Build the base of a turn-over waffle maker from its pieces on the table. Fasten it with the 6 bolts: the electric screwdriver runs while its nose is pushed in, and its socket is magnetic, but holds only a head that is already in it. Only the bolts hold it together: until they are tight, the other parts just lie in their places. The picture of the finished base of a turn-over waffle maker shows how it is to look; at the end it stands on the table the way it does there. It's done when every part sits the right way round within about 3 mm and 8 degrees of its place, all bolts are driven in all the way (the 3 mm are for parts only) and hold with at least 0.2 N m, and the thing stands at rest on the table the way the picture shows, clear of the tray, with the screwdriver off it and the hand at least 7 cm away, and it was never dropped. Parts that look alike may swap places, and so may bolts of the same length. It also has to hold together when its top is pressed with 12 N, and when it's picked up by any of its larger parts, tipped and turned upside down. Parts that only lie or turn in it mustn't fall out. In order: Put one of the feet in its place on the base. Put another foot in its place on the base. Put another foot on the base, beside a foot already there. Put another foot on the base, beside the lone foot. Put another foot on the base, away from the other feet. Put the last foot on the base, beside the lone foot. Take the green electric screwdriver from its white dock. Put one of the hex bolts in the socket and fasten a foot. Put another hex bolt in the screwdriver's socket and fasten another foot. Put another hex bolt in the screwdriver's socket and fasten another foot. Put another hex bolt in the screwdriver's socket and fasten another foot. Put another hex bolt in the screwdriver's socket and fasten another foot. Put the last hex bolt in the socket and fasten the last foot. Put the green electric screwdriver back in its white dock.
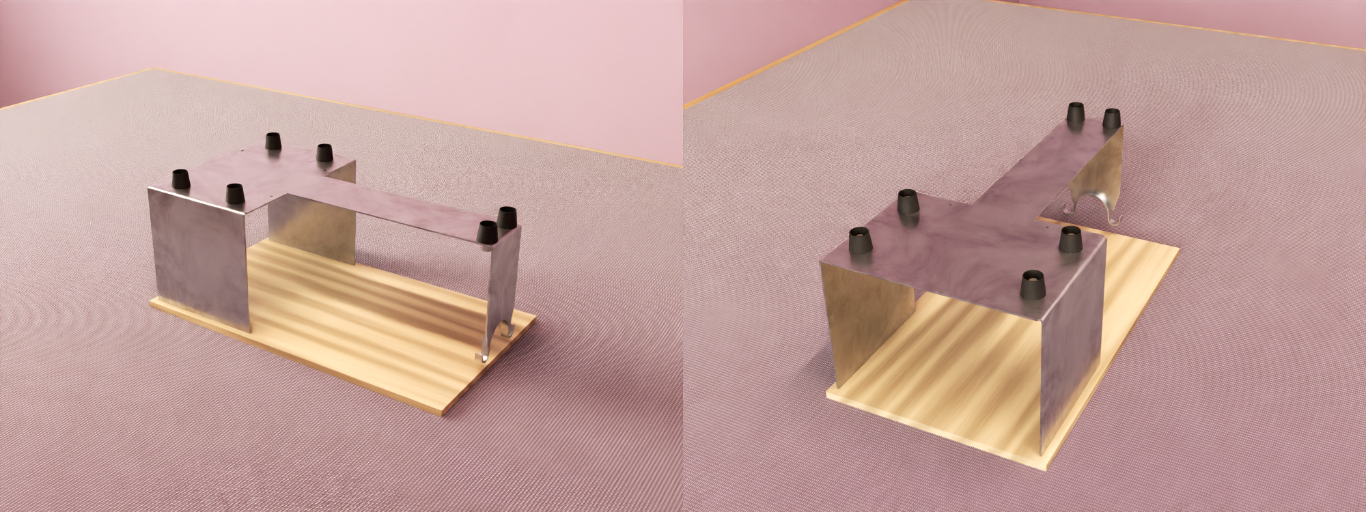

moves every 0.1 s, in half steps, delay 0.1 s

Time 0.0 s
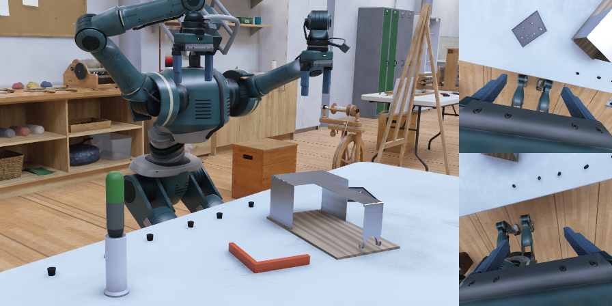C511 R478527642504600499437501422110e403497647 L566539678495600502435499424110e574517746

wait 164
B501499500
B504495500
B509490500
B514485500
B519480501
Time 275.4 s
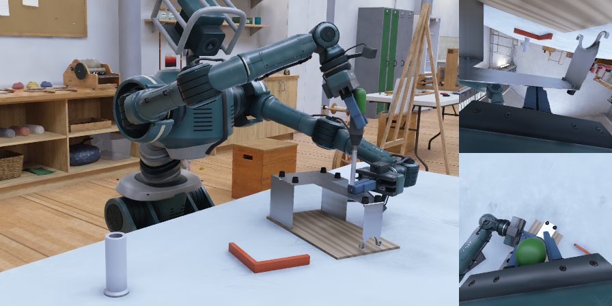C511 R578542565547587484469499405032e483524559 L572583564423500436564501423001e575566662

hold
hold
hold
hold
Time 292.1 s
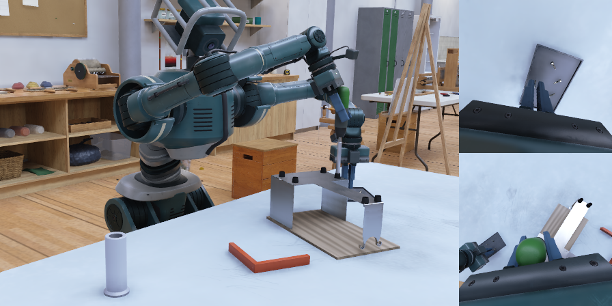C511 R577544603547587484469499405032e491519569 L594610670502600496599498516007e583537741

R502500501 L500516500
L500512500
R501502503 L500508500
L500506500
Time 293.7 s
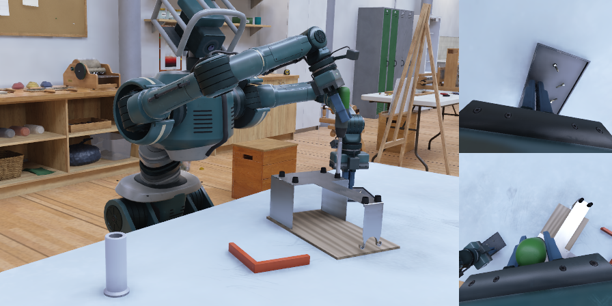C511 R577545603547587484469499405032e492519569 L594615669502600496599498516005e584539740

hold
L500504500500500500495
R502500501
L502504501
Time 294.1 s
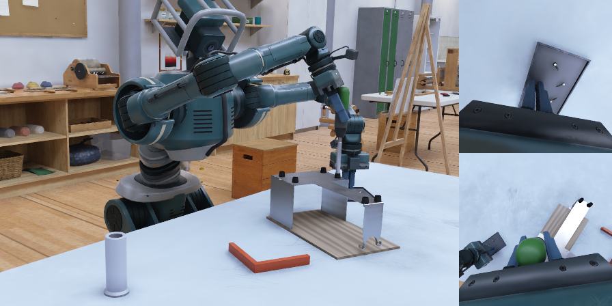C511 R577545603548587484469500405032e491519569 L594615669503600496599498515005e584539740

hold
L502504501
hold
hold
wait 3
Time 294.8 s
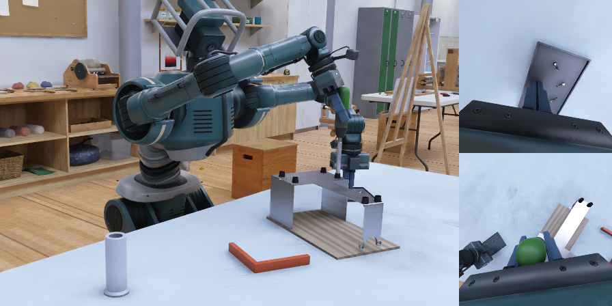C511 R577545603547587484469499405032e492519569 L594615669502600495599498515002e584540740

hold
hold
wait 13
R500502500 L500498500
R500506500 L500490500500500500500
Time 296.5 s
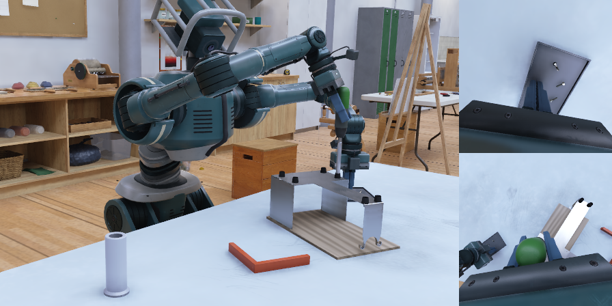C511 R577545603547587484469499405032e492519569 L594615669502600495599498515002e584540740

R500510500 L496474492497504503500
R500512500 L494458485493508508500
R501512498 L493446468487512515500
L491438451481518519500
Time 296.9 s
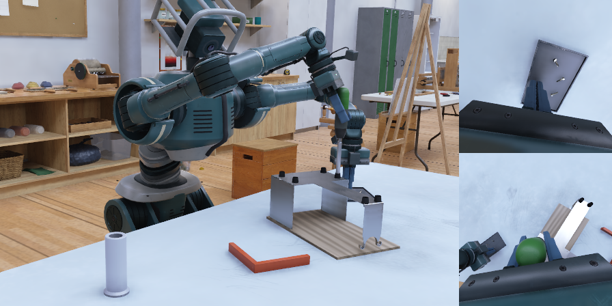C511 R577545603548586484469499405032e491520569 L593609667500600493599501513002e583539741

L483438429475522524500
L477440415472526527500
L476448406468528527500
L480458401464526526500e517494449
